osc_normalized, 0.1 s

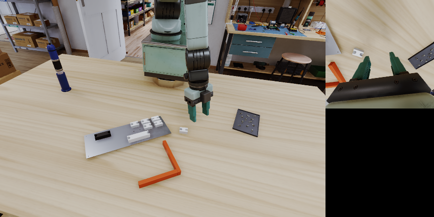R 364 194 825, 4 19 -98, -70 70 11, 54. Camera 897 161 1247, -77 -16 -61, -23 97 3

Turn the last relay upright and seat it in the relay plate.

[0.017, -0.032, -0.002, -0.029, 0.034, -0.116, -0.14]
